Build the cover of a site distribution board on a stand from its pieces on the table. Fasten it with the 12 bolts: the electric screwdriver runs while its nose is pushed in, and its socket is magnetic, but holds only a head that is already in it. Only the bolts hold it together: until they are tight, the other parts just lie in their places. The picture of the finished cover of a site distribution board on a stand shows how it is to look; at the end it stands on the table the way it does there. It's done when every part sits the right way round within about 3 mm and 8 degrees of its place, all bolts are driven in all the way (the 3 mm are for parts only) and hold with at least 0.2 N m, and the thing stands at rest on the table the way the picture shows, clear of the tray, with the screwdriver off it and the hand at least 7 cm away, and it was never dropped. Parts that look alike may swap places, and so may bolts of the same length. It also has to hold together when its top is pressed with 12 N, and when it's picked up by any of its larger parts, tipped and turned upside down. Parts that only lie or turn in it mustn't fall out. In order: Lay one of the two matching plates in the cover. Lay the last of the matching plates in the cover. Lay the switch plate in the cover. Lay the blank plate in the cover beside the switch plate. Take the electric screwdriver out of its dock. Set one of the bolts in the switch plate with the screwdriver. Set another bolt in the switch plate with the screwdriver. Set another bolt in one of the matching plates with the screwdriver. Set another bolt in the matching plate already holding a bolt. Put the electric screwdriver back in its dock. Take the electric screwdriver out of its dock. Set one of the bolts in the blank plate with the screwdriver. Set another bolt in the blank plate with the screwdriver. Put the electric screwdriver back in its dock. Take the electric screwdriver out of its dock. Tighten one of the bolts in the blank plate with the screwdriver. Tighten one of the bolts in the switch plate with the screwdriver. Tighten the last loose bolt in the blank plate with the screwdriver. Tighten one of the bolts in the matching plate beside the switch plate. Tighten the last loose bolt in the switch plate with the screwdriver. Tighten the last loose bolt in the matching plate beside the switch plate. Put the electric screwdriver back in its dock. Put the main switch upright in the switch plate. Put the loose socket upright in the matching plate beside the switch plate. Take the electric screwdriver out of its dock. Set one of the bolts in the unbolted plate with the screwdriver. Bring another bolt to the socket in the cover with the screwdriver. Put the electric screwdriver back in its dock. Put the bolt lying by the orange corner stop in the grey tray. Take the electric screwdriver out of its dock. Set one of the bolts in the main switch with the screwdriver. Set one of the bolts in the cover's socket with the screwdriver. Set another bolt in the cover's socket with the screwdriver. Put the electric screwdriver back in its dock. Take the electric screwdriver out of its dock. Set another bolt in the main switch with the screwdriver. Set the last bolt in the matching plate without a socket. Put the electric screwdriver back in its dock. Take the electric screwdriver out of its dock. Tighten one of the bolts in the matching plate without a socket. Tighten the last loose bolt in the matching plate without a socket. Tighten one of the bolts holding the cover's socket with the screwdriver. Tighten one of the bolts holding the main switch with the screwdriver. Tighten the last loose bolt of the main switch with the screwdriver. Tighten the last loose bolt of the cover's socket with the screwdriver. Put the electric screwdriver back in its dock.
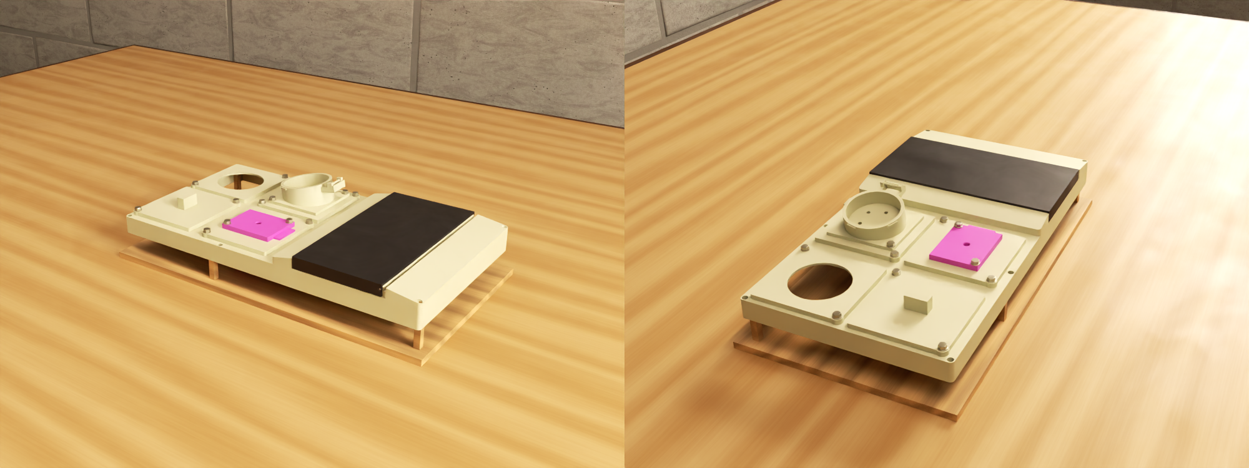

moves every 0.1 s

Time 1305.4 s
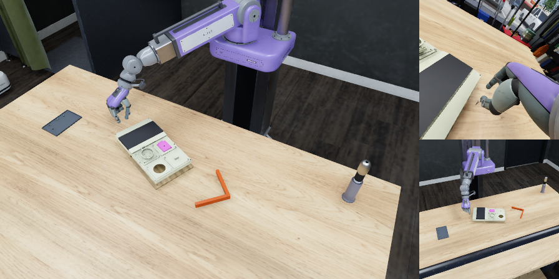C545 R408735514510599490423501437005t516530621i516565622m506533576r492529569l483531561e444680552

Ri500498500
Rt500503500i500497500
Rt500503500i500497500
Rt499504499i500496499
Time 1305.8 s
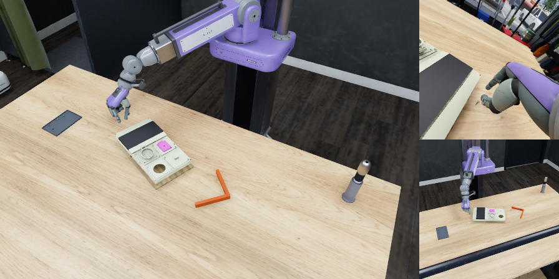C545 R408735514510599490423502437000t516533621i516562622m506533576r492529569l483531561e444680552

Rt500505499i501495499
Rt500504500
Ri500498500
Rt500502500i500498500
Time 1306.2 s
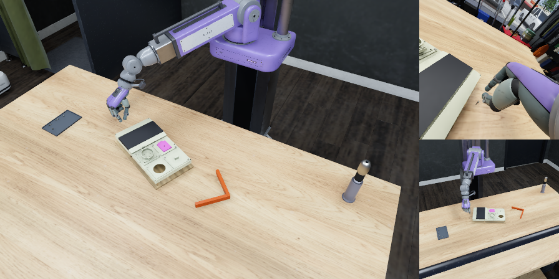C545 R408735514510599490423502437000t516538620i517557621m506533576r492529569l483531561e444680552

Rt500503500i500497500
Rt500504500i501496499
R501501500t500505500i501496499
R501504500t500504500i501497499
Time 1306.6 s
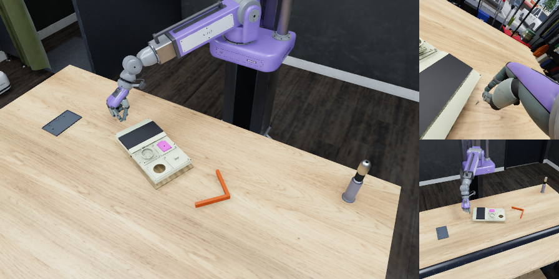C545 R409735514510599490423502437000t516541621i517554621m506533576r492529569l483531561e444680552

R501505500t500504499i500497499
R501505499t500505499i500496499
R501505499
R501505499t500504499
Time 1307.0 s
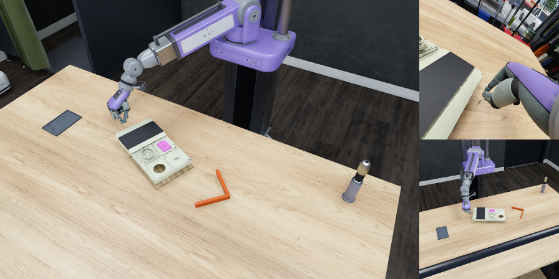C545 R409737513510599490423502437000t516542621i517554621m506533576r492529569l483531561e444682552

R501505500t500505498i501495498
R501505500t500506498
R501505500
R501505500
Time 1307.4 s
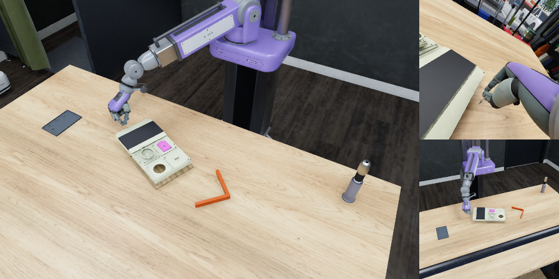C545 R409740513510599490423502437000t516543621i517554620m506533576r492529569l483531561e444684551

R500505500
R500505500
R500505501
R501505501
